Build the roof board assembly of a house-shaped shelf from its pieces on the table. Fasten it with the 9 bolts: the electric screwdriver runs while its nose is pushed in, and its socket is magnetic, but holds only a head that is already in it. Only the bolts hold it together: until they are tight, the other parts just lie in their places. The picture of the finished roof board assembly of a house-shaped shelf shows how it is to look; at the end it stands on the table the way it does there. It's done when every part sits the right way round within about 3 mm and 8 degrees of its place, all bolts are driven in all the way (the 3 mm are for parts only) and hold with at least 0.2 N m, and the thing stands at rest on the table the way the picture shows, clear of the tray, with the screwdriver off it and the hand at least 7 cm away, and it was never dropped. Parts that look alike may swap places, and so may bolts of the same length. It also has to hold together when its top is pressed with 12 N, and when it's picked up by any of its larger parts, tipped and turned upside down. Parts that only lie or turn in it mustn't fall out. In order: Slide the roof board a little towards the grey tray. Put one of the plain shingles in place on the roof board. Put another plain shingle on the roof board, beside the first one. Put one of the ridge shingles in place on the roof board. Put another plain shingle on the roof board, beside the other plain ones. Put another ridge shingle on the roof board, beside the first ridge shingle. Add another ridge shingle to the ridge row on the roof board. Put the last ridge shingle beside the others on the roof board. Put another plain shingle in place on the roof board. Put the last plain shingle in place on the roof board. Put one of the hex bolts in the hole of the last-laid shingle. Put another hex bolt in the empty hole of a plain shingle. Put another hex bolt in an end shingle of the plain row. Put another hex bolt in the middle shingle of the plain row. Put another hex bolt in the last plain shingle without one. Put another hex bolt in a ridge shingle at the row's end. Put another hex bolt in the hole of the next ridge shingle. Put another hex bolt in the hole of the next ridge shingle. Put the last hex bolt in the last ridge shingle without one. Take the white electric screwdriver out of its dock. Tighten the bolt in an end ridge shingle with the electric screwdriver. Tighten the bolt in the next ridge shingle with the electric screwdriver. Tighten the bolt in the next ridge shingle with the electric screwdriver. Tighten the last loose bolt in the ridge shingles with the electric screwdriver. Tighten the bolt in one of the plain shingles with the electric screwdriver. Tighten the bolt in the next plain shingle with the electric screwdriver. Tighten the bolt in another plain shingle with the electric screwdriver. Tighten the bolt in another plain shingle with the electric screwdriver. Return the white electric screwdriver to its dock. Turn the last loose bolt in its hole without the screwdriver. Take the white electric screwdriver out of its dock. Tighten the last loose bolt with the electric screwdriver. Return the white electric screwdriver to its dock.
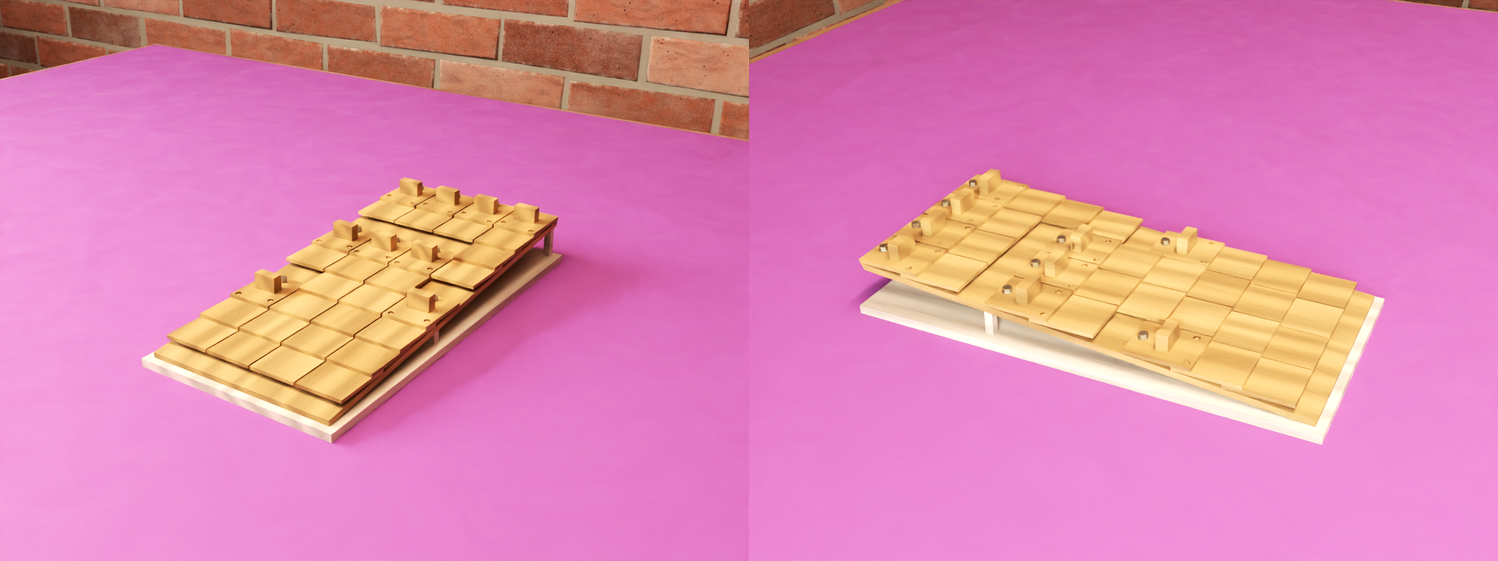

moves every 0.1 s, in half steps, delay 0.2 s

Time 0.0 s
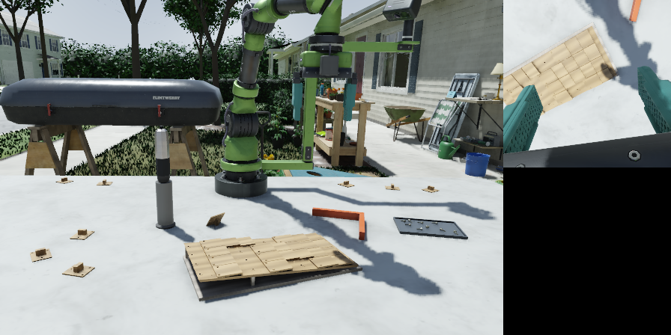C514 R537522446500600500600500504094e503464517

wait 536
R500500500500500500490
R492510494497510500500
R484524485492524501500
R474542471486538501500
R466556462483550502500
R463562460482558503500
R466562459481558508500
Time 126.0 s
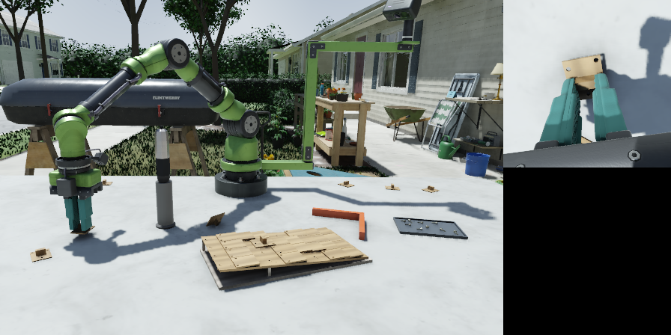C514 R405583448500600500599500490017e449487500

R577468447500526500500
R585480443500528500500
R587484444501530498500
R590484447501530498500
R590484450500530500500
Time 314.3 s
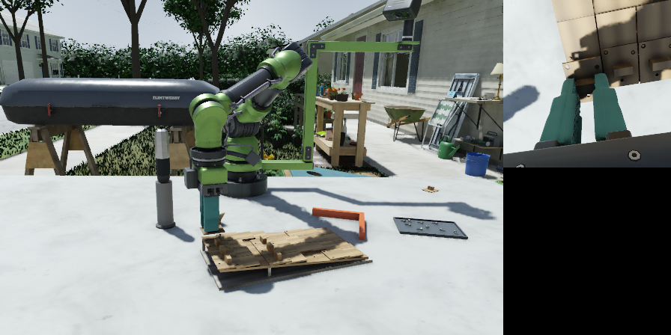C514 R480575429500600500535500406017e524492487

hold
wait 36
R500504500
R503508500
R504510501
R504508501e508510496
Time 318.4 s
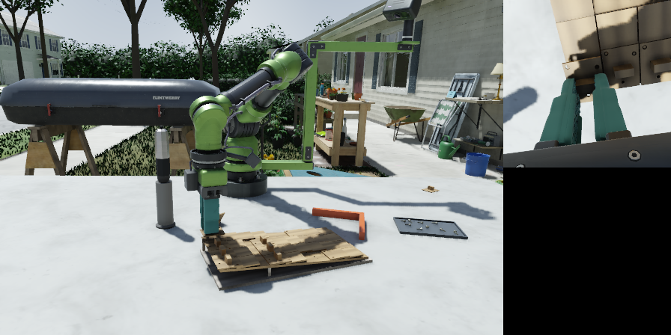C514 R480576428500600500535500406017e524493487

R501508498
R498508499
R497508500
R499508502
R500506500
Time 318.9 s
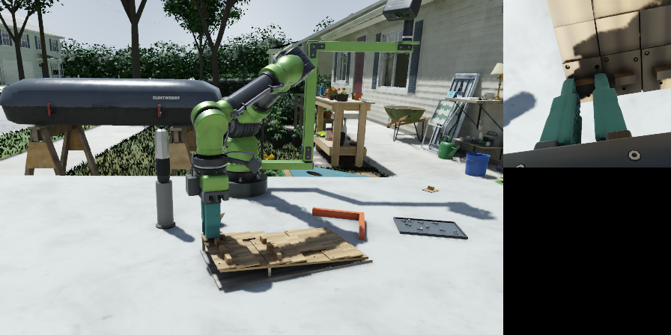C514 R481579428500600500535500406017e526495486

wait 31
R500504500500500500509
hold
R502502501
hold
hold
hold
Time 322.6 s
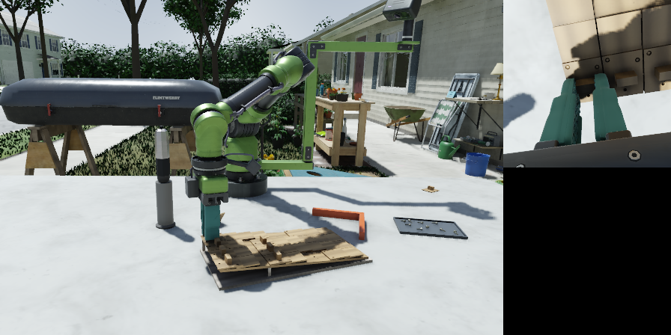C514 R480580428500600500535500406018e526495486

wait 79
R500492500
R503470500
R514450509501500498508
R537444530502498494500
R559454551504496488500
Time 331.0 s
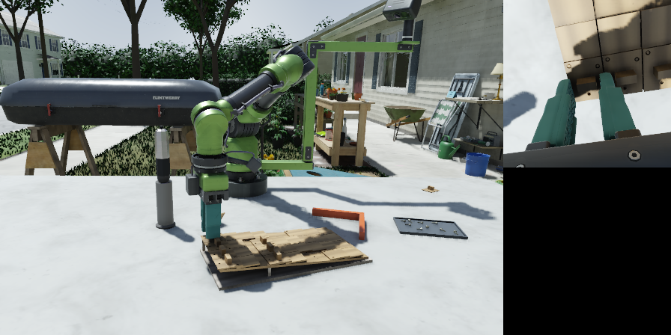C514 R481577429500600500535500406026e526494487

R574472561506496487500
R583488565509496486500e526468560
R588496566509496486500
R588496566507498485500
R588494569507498485500e487452567
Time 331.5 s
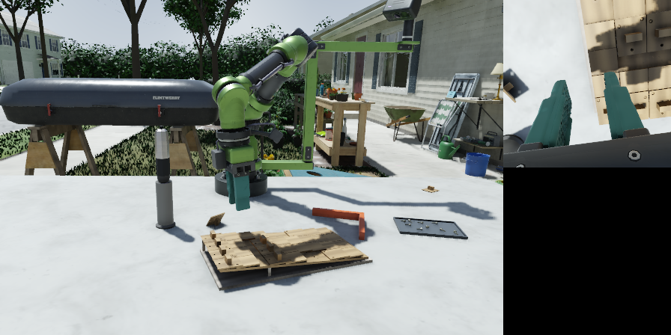C514 R497567441509600503538500407034e530482501

R588494572507496485500e461442566
R591498569507496485500e448446558
R591500566507496485500e446456547
R586494565507496485500e443462539
R583492565507496488500e442468533
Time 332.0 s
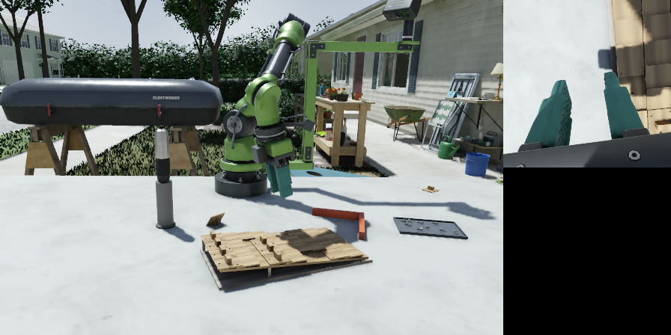C514 R521566460522597510541500409034e525470519

R583496565507496488500e451478525
R585502564506496487500e465486515
R583504563506498487500e474490510
R582502561506498487500e482494503
R584500561507496488500e490498500
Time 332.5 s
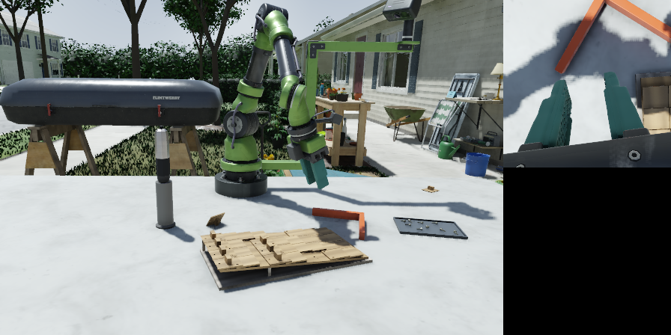C514 R544565477533593516544500410034e512463527

R587500561507496488500
R590504561506496487500e507502495
R592506565506496487500
R592504565506498489500e518506491
R592502565506498489500
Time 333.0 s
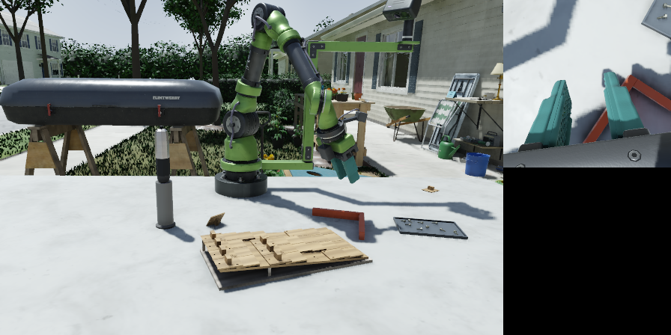C514 R568566494543588523547500412034e510462527

R590500561504498488500
R589502562506496489500e531514487
R591506559506496489500
R593508557507498488500e540522476
R592510562507498488500
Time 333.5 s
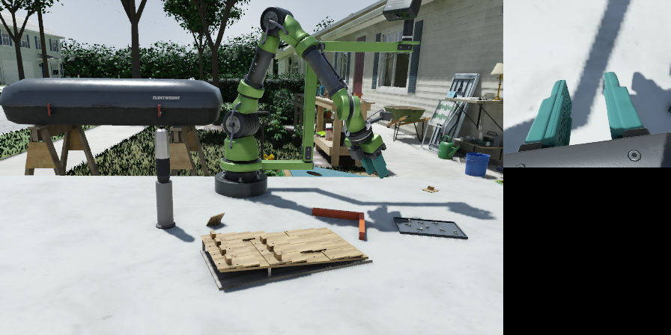C514 R592567512550582528549500413034e517465525

R590510561504498488500e544530474
R592510562504498488500
R594508561506498489500e550540476
R593508563506496489500e551546475
R590508558504496488500e551552472
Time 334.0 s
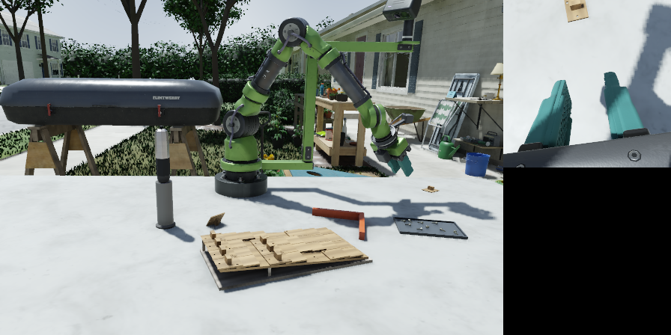C514 R617569528557575534551500414034e529472519

R587510558504498488500e552556478
R582516554506498489500e552560483
R570526547505498491500
R553534536502498494500e543558489
R532536518501500496500
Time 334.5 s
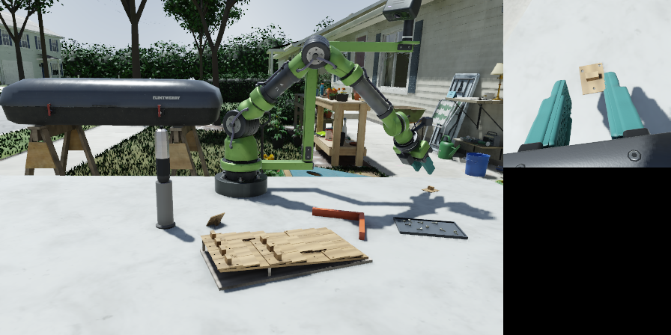C514 R639571544562568539553500415034e544486514

R514532501
hold
R501506498
hold
hold
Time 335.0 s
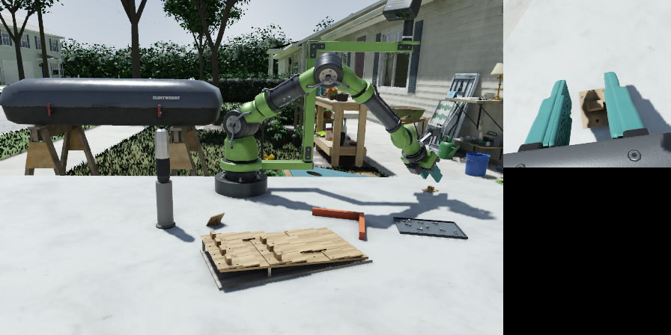C514 R648579550565564541554500416034e550496511

hold
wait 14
R500512497
R499526494
R501530496
R501528498
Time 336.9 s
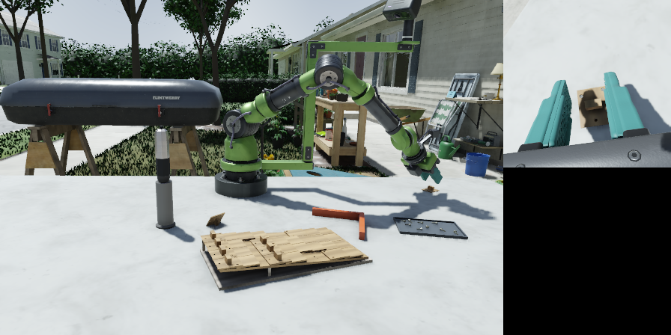C514 R648581549565564541554500416034e551497511

R500518500
hold
hold
R500500500500500500481
hold
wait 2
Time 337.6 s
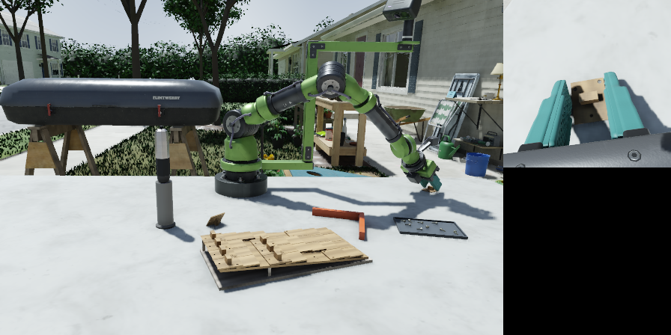C514 R648586549565564541554500416034e552502508

hold
hold
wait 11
R498486496
R494468492
R478462469
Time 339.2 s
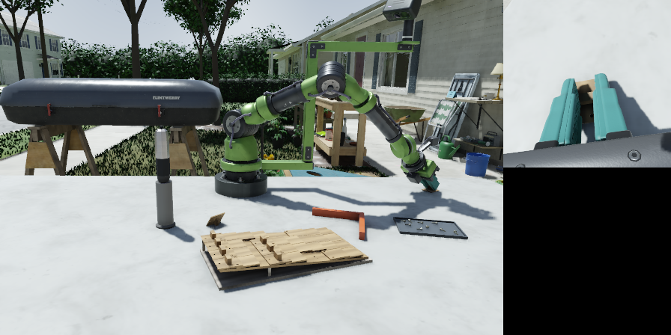C514 R649586549565564541554500416017e552502508

R458468440
R445476422
R440484418
R439492417
R438496418502498501500
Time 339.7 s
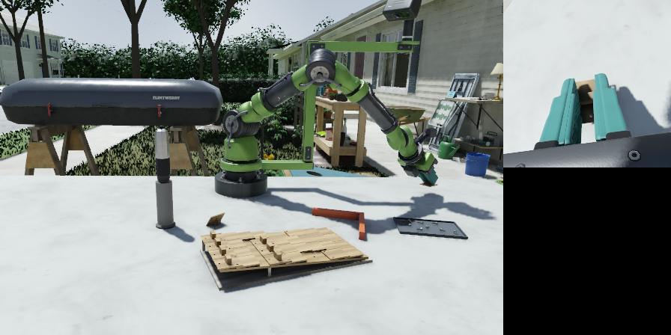C514 R640578537565564541554499416017e543494502

R438500418
R438504418
R440512418
R444518420
R449522427
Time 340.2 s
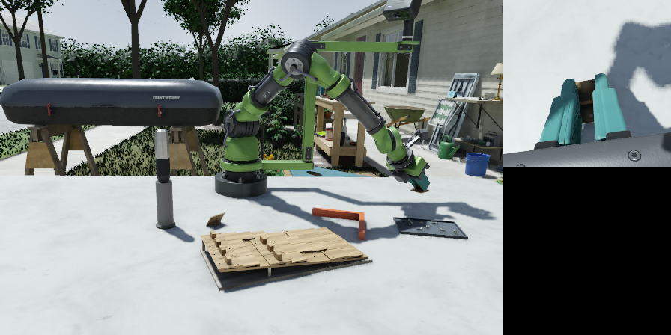C514 R625577517564564541554500416017e527490491

R455522438e466516469
R470520455
R483518470
R491518482
R494520488
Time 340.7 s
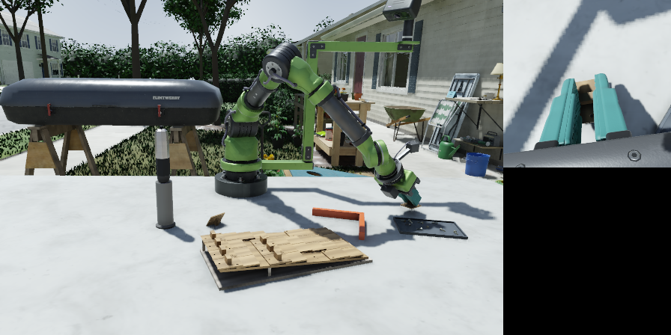C514 R611582498564564542554500416017e517493483

R497516495
hold
hold
hold
hold
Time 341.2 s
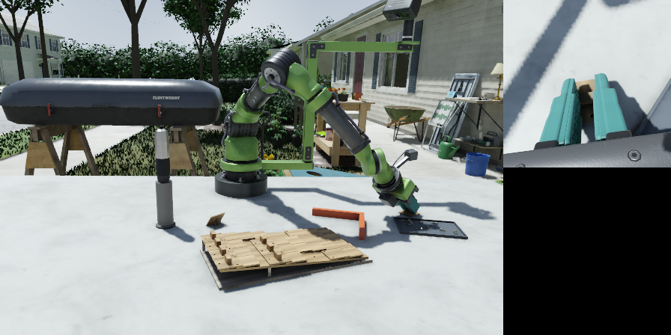C514 R609586494564564542554500416017e517496481

R500500500500500500515
hold
hold
hold
hold
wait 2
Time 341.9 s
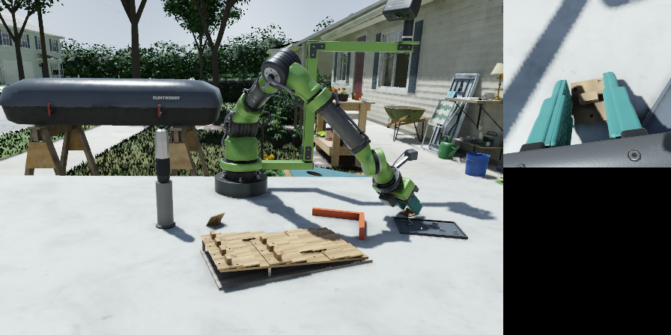C514 R609586494564564542554500416032e517496481

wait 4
R500498500
R500484500499500502500
R502466501496500505500
R497470500486500520500
R494484498477500538500
R494488495472500544500
R495490493469500547500
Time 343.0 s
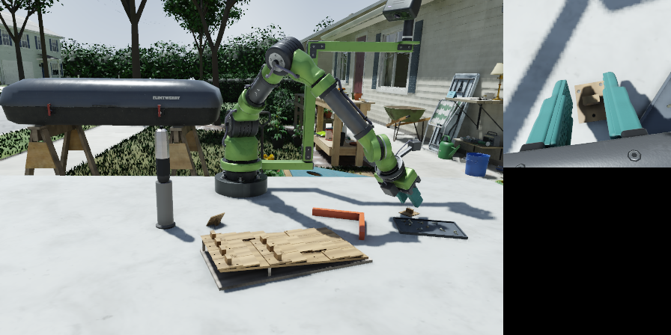C514 R609581494557573537554500416032e520489488

R494494495469500547500
R494494495469500547500e554498573
R494496495472500544500e546510548
R495500496474500538500e538518529
R495506496480500528500
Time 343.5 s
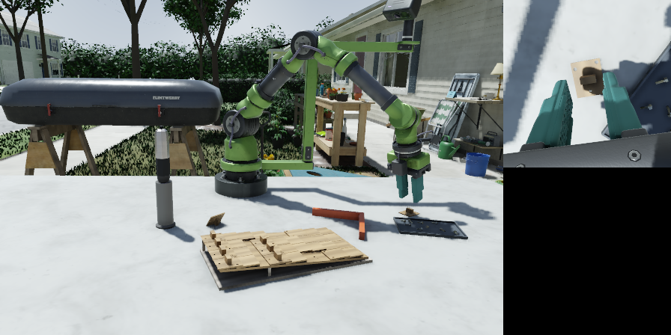C514 R607579493519597513555500416032e536480512

R495510496488500518500e521516506
R497508497492500509500
R500506500497500503500
hold
R500500500
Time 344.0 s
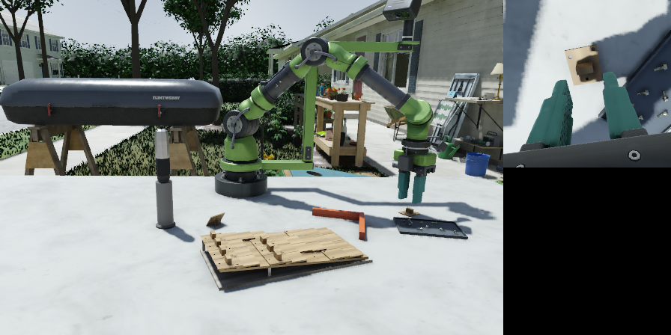C514 R606580492500600499554499416032e543484517

hold
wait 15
R502512501e500506490
R500530503
R500538503e505518478
R500534500e502518473
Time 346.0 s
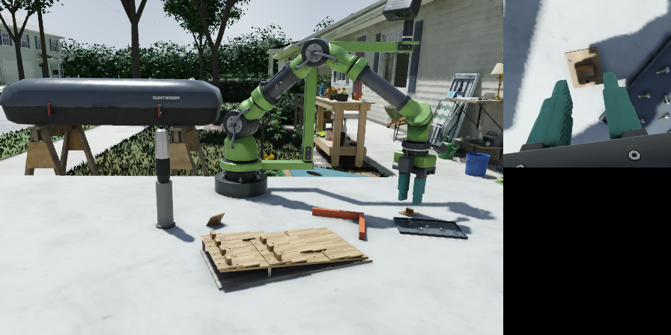C514 R607582492500600500554500416032e543485516

R500522497
hold
hold
R500498500500498500482
hold
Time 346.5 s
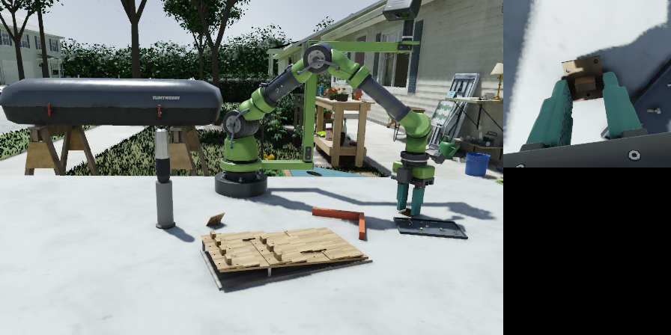C514 R606588492500600500554500416032e544488512

R500500500500500500500
hold
hold
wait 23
R500492500
R501468498e485490490
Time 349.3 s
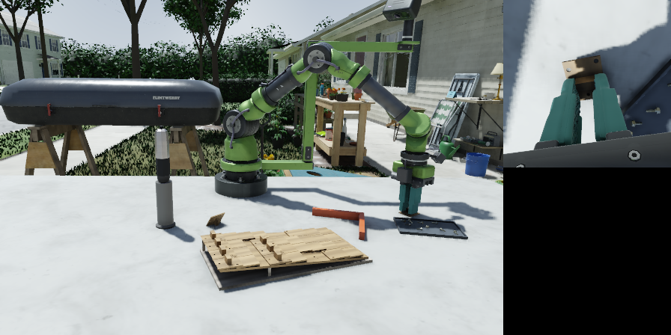C514 R606588492500600500555500416017e544488512

R492442494
R468430482500502500500
R443434469500504500500
R425454457500506500500
R414470450502506501500
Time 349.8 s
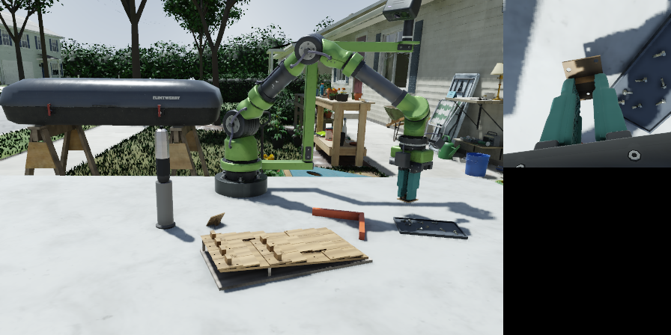C514 R602576490500600500554499416017e538482511

R409476447502506501500
R409478444500508500500
R408482445499508502500
R406486447500506503500
R406488447502506501500
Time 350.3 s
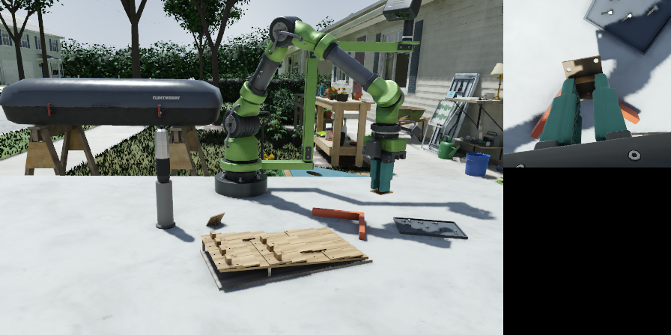C514 R578568476501600500548499412017e522472511

R405488446500506500500
R405488446500506500500
R405490449500508500500
R405498449499508502500
R408504451499506502500
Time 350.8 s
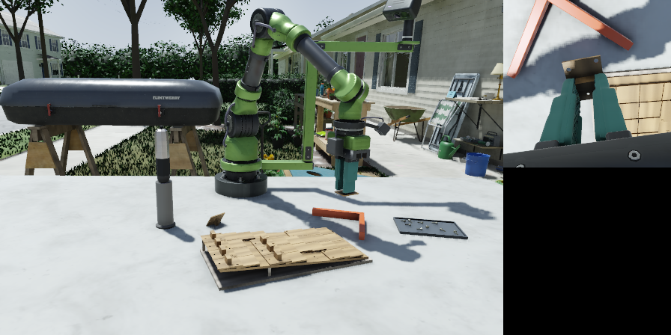C514 R552564461501600500543500410017e510467512

R410506449502506501500
R411506451502506501500
R412508449500506500500
R423516455500506500500
R444536470499504502500
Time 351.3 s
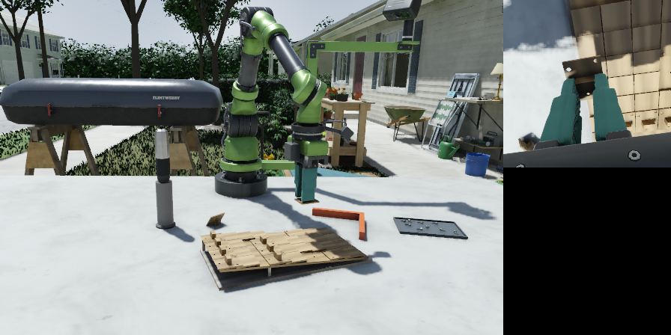C514 R528566448500600500538500407017e502467509

R469550485
R488554496
R500546500
R502528501
R500512500
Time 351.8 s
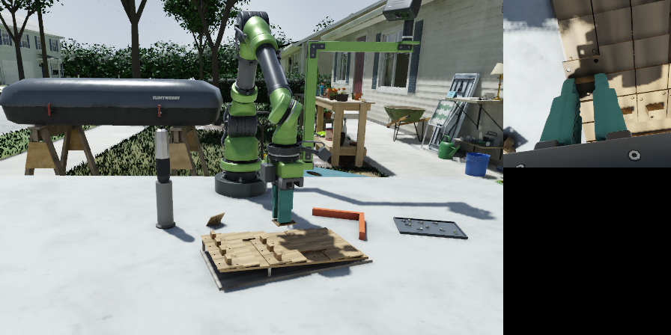C514 R517577442500600500536500407017e500471501

R500506500
R502506501
hold
hold
hold
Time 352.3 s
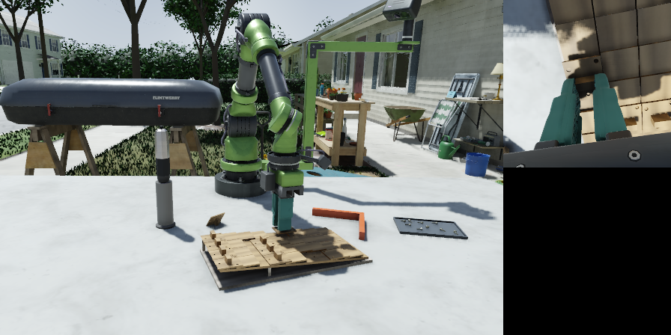C514 R517580442500600500536500407017e500472499

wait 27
R497504500500502500500
R497508500
R498508499
R500506500
R500506500
R500508500
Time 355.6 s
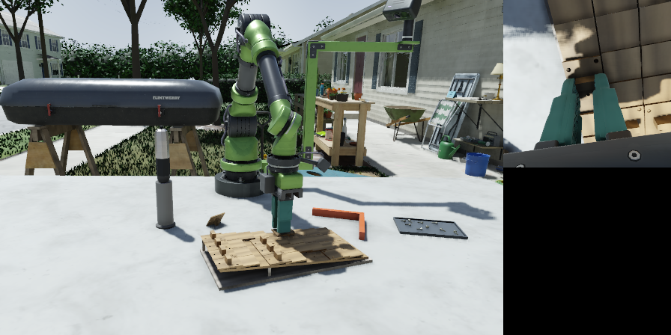C514 R517581442500600500535500406017e500473498

R500506500
R500504500
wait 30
R500502500500500500509
hold
R499500502
hold
hold
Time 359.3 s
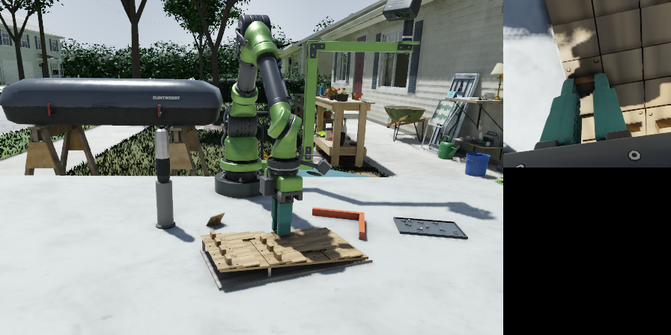C514 R517583442500600500535500406017e501473498

hold
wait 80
R500496500
R498476499
R494452501500506503534
R478442511497522513500
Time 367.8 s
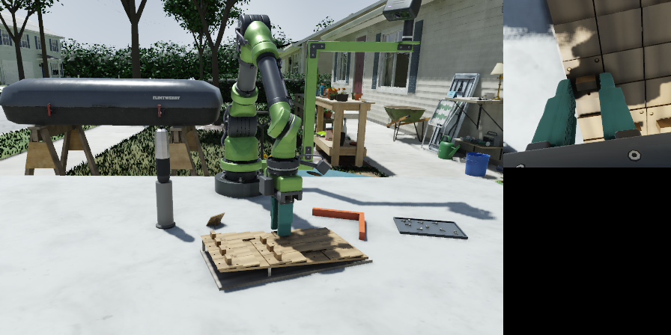C514 R517582442500600500535500406026e501473498

R460444524494538523500
R449460531496548530500
R445476533498554534500
R444488537499556536500
R444494537503554534500
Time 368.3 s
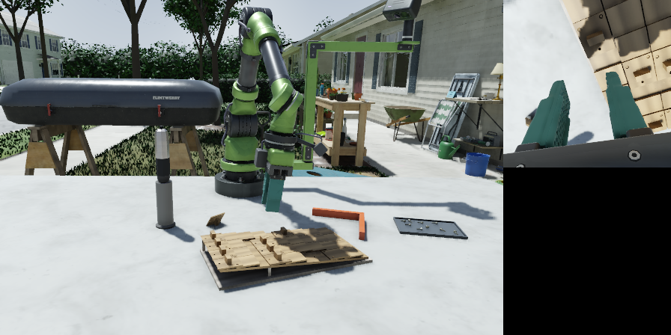C514 R509569446485599499511500401045e502467508

R444498537509554533500
R444502537512556533500e514520467
R443508536515554533500
R444514534517552530500
R455530530515542523500
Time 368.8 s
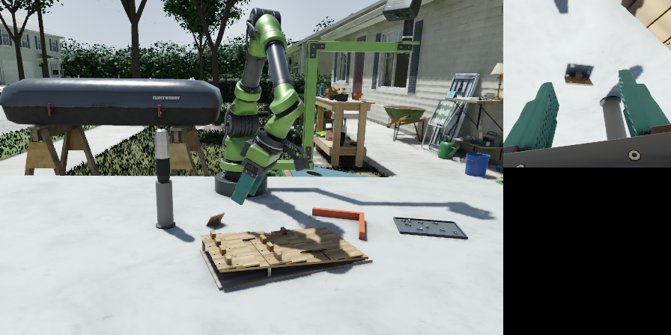C514 R494567456458589519459500409060e507469506

R465544523513530516500
R479546516506516508500
R488536508503506503500
R495520503
hold
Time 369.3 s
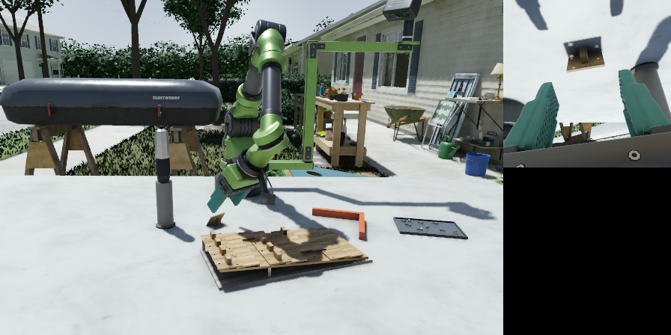C514 R483576464453577544431500428060e510478494

hold
hold
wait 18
R499504502
R498514506
R494522511
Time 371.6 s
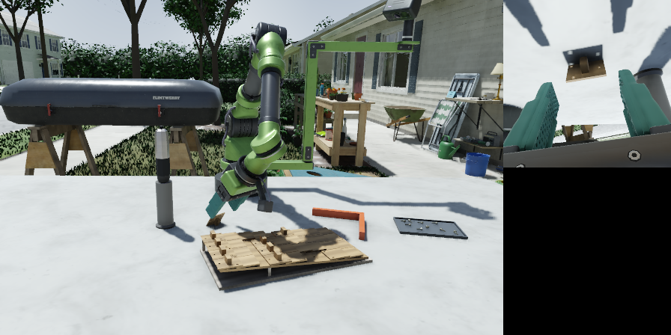C514 R483579464454576545431500428060e510479493

R490526510
R489524507
R491520508
R494514508
R497508503
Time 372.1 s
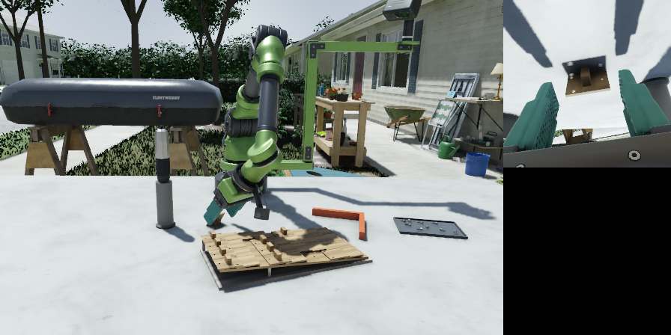C514 R481584466454576545431500428060e510481491

hold
hold
R500500500500498500481
hold
R500500500500500500500
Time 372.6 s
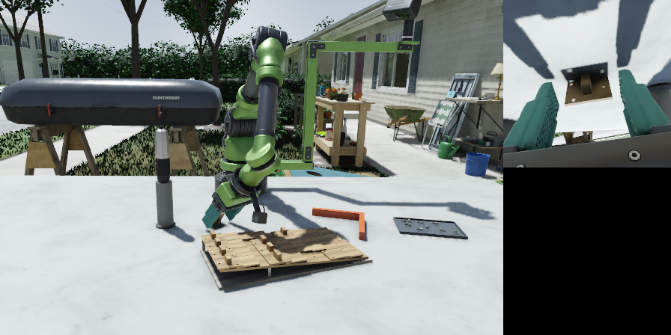C514 R480586467454576545431500428060e510482490

hold
hold
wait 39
R500498500
R502482501498500499500
R504460501497498497500
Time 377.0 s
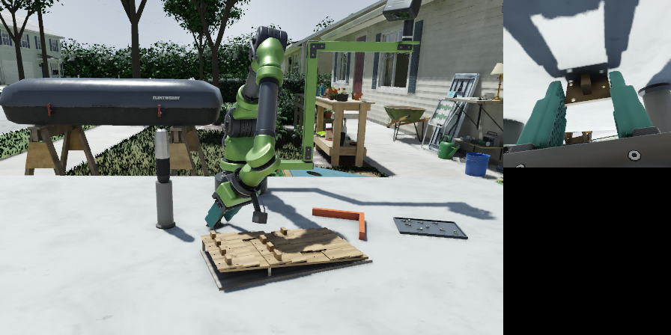C514 R480586467453576545431500428044e510482490

R517454498489488486500
R531460497477476471500
R538472498472470464500
R538482498473468460500
R537488496474466456500
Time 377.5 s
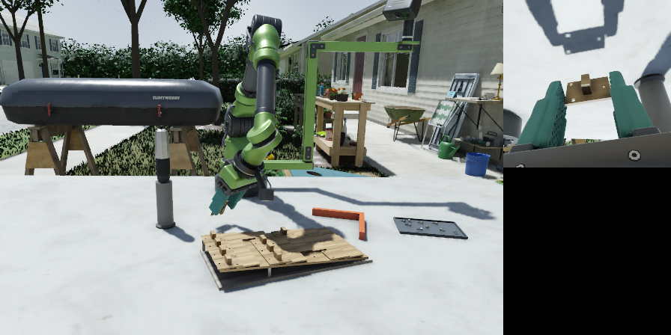C514 R483577467459585533438501421044e506472501

R538492495475466454500
R536494493480468452500
R536496493484468453500
R535500492488466451500
R532502492489466450500
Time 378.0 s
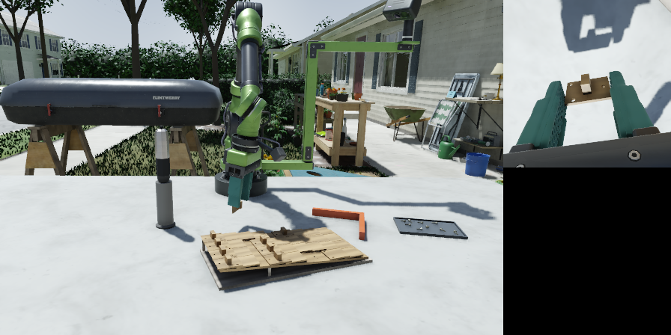C514 R494574466493600503465500406044e496462519

R533504488492466450500
R536508488495466449500
R537510486498466449500
R536512488500468449500
R529518487501474457500
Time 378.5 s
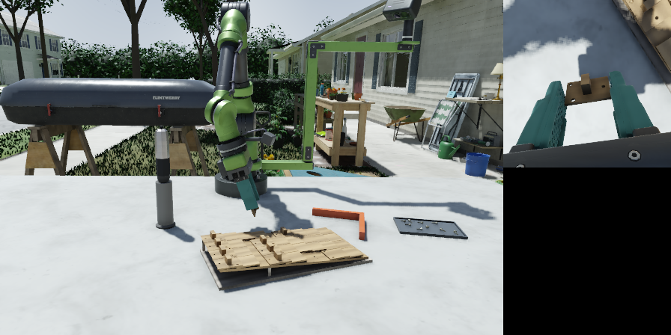C514 R503575463538593499496501400044e487463515

R520522488502480468500
R515526491504484480500
R509530495503490487500
R504530498501496493500
R501526498
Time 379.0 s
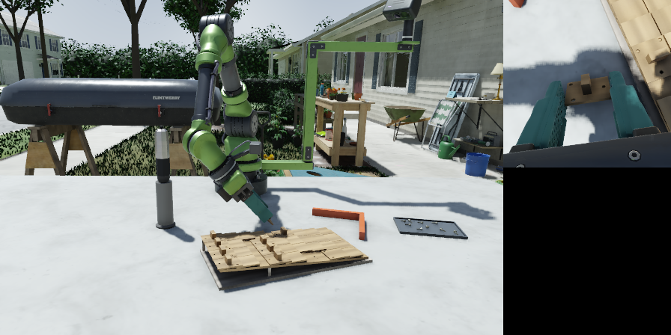C514 R510580460566574513519500402044e477474497

R500516500
hold
hold
hold
hold
